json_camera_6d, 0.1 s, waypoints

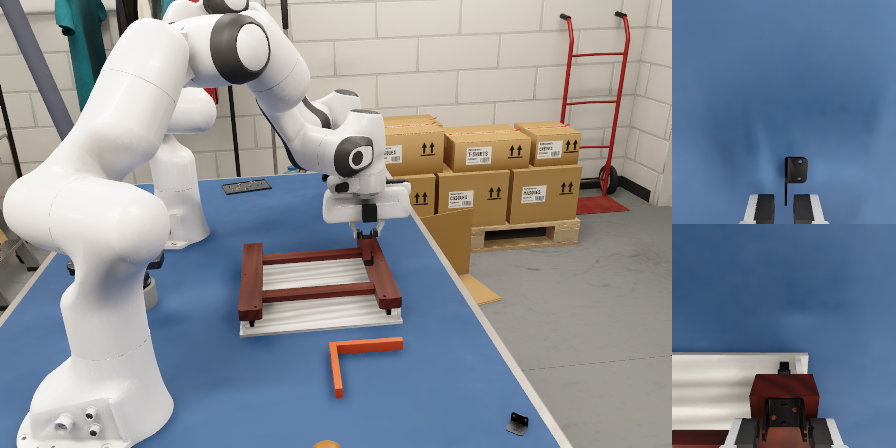R 72 19 1383, 3 93 38, 99 -7 9, 31. L 37 -117 1804, 3 92 38, -6 -38 92, 12. Camera 618, -3 -92 -38
{"right": {"position": [0.072, 0.019, 1.383], "rotation": [-0.114, -0.370, 0.922, 0.993, -0.074, 0.093], "gripper": 0.031}, "left": {"position": [0.037, -0.117, 1.804], "rotation": [-0.998, 0.050, -0.043, -0.059, -0.377, 0.924], "gripper": 0.012}}

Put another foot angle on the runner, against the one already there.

{"right": {"position": [0.072, 0.019, 1.383], "rotation": [-0.105, -0.371, 0.923, 0.994, -0.072, 0.085], "gripper": 0.031}, "left": {"position": [0.038, -0.110, 1.808], "rotation": [-0.998, 0.049, -0.036, -0.052, -0.378, 0.924], "gripper": 0.012}}
